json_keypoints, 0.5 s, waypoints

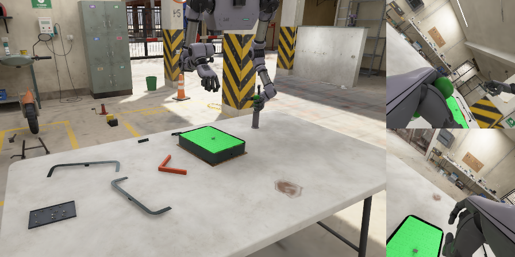R 400 -270 308, 9 2 -100, 98 18 9, 8, tips 16 30 109, 22 62 109, 5 44 74, -11 40 66, -27 37 59. L 198 54 179, 19 -98 5, -98 -20 -4, 96, tips 15 12 123, 25 -101 126, 5 -106 126, -16 -106 122, -39 -99 105. Base. Camera 1638 -749 641, -89 28 -37, 30 95 -1
{"right": {"points": [389.6, -272.0, 427.2, 386.2, -272.0, 306.4, 413.5, -267.1, 308.8], "thumb": [15.5, 30.0, 108.7], "index": [22.3, 62.0, 109.2], "middle": [5.0, 43.7, 74.0], "ring": [-11.3, 40.1, 66.0], "little": [-27.0, 37.4, 59.3]}, "left": {"points": [174.5, 171.8, 173.6, 141.1, 42.8, 176.8, 254.7, 65.7, 182.0], "thumb": [14.9, 11.9, 123.0], "index": [25.5, -101.2, 125.8], "middle": [5.0, -106.2, 125.6], "ring": [-16.1, -106.4, 121.9], "little": [-39.0, -98.9, 104.8]}, "base": [0.0, 0.0, 0.000]}

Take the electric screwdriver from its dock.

{"right": {"points": [389.6, -273.1, 427.3, 386.2, -273.2, 306.5, 413.6, -268.2, 309.0], "thumb": [15.6, 30.1, 108.7], "index": [21.8, 62.2, 109.3], "middle": [5.0, 43.8, 73.4], "ring": [-11.4, 40.2, 65.5], "little": [-27.2, 37.3, 59.4]}, "left": {"points": [174.7, 171.3, 173.0, 152.8, 44.6, 176.6, 243.1, 62.7, 181.0], "thumb": [15.7, 11.9, 123.0], "index": [26.3, -104.9, 124.2], "middle": [5.0, -45.3, 84.5], "ring": [-11.1, -43.6, 89.6], "little": [-28.7, -48.8, 94.6]}, "base": [0.0, -0.4, 0.000]}
